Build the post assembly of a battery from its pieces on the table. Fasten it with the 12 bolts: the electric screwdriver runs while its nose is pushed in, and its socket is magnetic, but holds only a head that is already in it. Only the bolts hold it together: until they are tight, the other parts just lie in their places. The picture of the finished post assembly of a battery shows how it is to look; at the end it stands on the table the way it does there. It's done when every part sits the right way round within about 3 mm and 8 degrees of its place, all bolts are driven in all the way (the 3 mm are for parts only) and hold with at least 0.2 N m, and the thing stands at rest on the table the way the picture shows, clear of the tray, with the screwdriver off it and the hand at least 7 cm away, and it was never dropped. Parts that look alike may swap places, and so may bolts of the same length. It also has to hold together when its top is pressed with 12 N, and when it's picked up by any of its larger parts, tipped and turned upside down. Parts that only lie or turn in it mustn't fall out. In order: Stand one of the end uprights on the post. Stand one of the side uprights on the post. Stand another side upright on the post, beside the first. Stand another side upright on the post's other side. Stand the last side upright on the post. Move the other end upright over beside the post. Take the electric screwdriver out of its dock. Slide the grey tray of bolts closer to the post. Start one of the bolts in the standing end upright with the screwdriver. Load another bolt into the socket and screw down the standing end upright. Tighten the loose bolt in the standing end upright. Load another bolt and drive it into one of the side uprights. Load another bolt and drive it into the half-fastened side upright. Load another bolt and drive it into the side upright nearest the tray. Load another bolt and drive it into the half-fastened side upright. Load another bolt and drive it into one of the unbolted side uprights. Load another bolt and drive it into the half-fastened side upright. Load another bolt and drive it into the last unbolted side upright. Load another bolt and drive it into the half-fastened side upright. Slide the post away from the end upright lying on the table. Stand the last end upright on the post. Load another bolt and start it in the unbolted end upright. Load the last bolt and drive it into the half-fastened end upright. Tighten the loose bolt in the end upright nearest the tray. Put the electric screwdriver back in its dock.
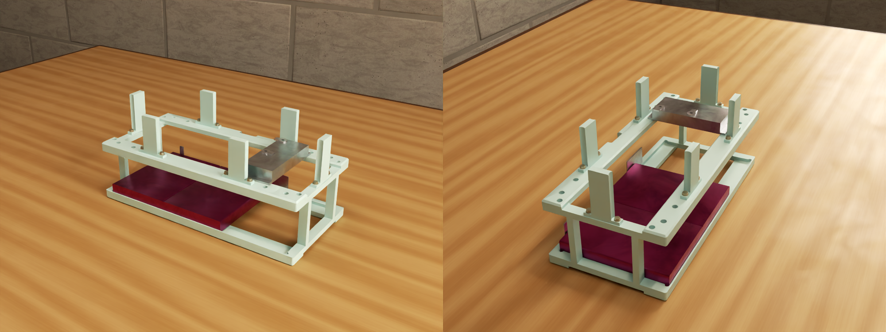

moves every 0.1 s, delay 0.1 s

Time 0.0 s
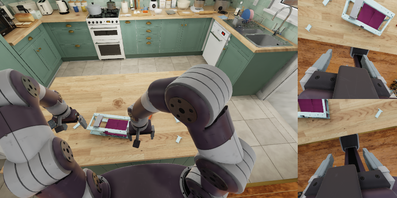C550 R493657315500600499600500509094e524545285 L403660330501600499600499509094e429551291

R501499499 L501499499
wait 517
R502501500500501500460 L502500500500500500460
R504505504499503499460 L505503503500500500460
R508512510498506498461 L508509508499499500460
R512520518497510497500 L513517515498498499482
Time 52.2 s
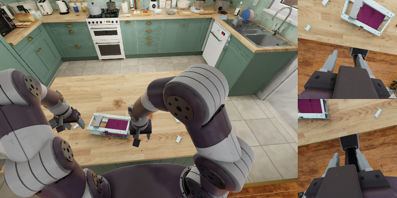C550 R494659316502600498600498506054e523545287 L404661331501600499600499510052e429552292

R514526524496514496500 L516524520498498499500
R516530528496516496500 L518528523498497499500
R517532529496517496500 L520529525498497499500
R518532529497516496500 L521529525499497500500
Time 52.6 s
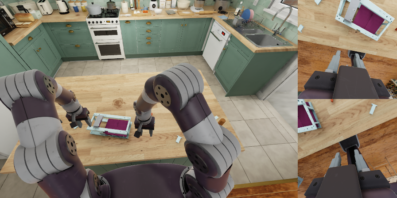C550 R500673328507599489598492482044e518557304 L412674341502600494599498514044e429562305

R518531529498515497500 L521529525500496501500
R517531530499515498500 L520529525501495501500
R517532531500515498500 L520529525502495501500
R516533531501514498500 L520529525503496501500
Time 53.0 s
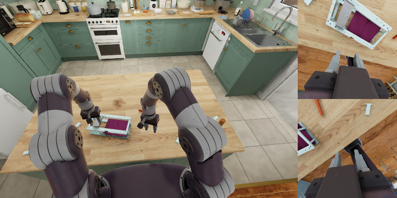C550 R506685340508598484592487463044e518567315 L419686351501600494598500520044e431571314

R516533531501514499500 L519528525503496501500
R516532532502514500500 L518526523503495501500
R516532533503513500500 L516522520504496500500
R515533532504512500500 L511515513504497500500
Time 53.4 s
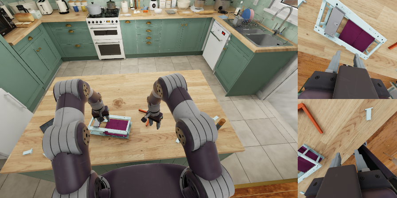C550 R513699354505598483582486445044e522582327 L426698361500600497596501527044e436583322

R515533531504512500500 L506507507
R515532532505512500500 L503502502
R515532533506511500500
R515533533507511500500
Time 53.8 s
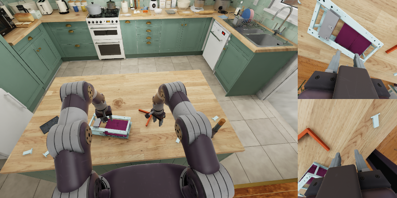C550 R519714368503599487571489430044e527598335 L429701365500600499596500528044e438588324

R515532533508511501500
R514529531508510501500
R512524526507508501500
R508516518506505501500
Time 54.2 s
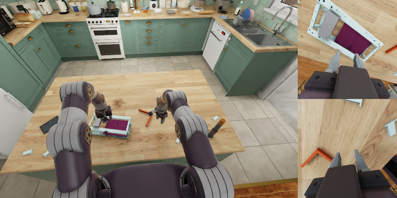C550 R525728381501600495559496420044e532615339 L429701364500600500596500528044e437588324

R505509510504503500500
hold
hold
hold
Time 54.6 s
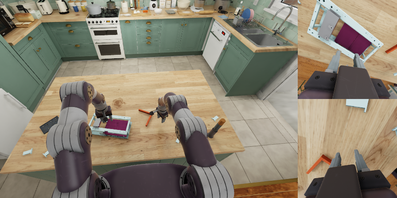C550 R527732386500600499556499417044e534622339 L429701364500600500596500528044e437588324

hold
hold
B500496500
B500488500
B501479500
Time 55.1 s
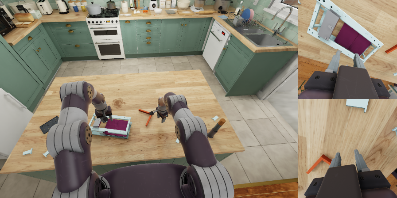C550 R527731386500600500556499417044e535622340 L429701365500600500596500528044e438588324

B501470500
B501462500
B501455500
B502449500
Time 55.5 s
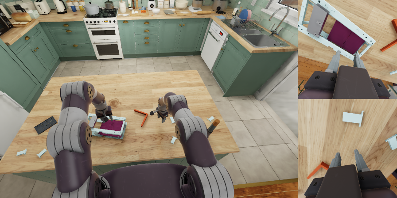C550 R527732386500600500556499417044e535622340 L429701365500600500596500528044e439588324

B502444500
B502439500
B502434500
B502431500
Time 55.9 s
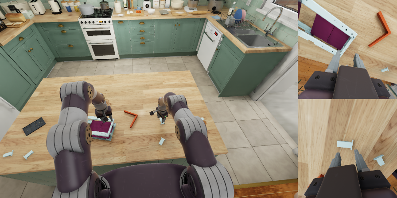C550 R527731386501600500556499417044e535622340 L429701365500600500596500528044e438588324

B502430500
B502430500
B502430500
B502432500
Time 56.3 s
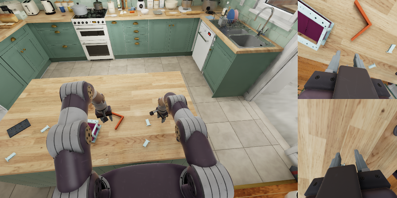C550 R526732386500600500556500417044e537622340 L428701365500600500596500528044e441588324

B502435500
B502439500
B502443500
B502449500
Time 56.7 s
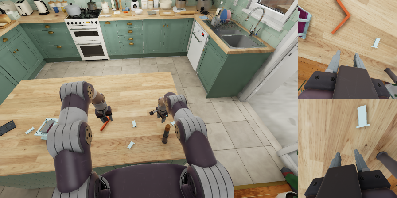C550 R526732386500600500556500417044e533622339 L428701364500600500596500528044e437588324

B501456500
B501463500
B501471500
B501480500
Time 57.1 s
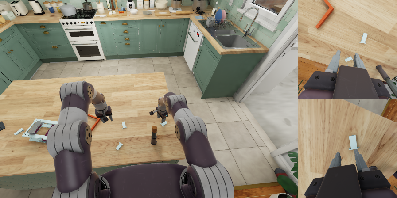C550 R526732385500600500556500417044e533622339 L428701364500600500596500528044e436588324

B500489500
hold
hold
hold
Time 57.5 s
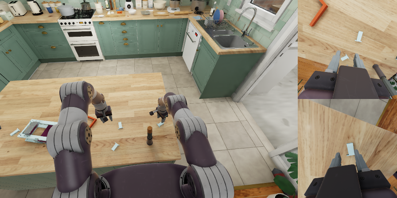C550 R526732385500600500556500417044e533622339 L428701364500600500596500528044e436588324

hold
hold
hold
hold
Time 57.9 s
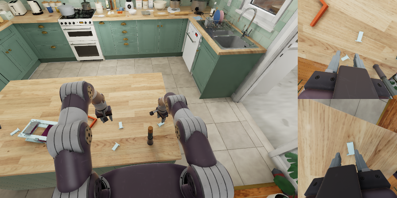C550 R527732386500600500556499417044e534622340 L429701365500600500596500528044e438588324

hold
hold
hold
hold
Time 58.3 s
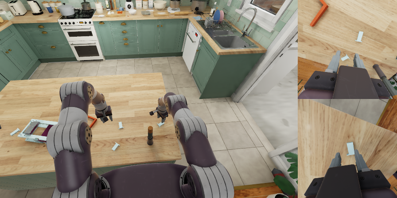C550 R527732386500600500556499417044e534622340 L429701365500600500596500528044e437588324

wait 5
L501500499
L502504501
L505510503499500500500
L508520506
L511529510498500500500
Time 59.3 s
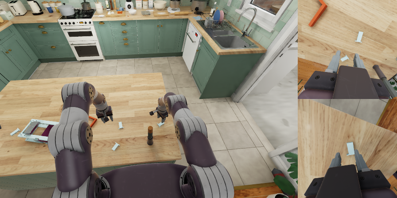C550 R526731386500600500556500417044e534622340 L429704365500600499596500528044e438590325

L514536512
L515539512499500500500
L515540512
L515539512502500500500
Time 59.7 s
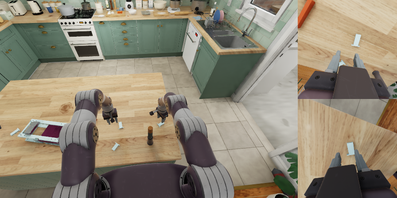C550 R526732386500600500556500417044e534622339 L435719370500600496596501528044e441607330

L514537512503500500500
L512533511503499500500
L509523508503499500500
L506513505503500500500
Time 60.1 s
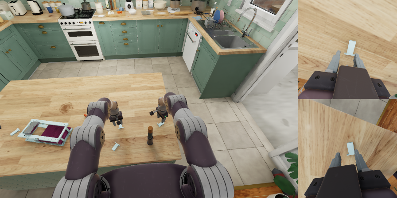C550 R526732386500600500556500417044e534622339 L440735376500600497596501529044e445626331

L503505502
hold
hold
hold
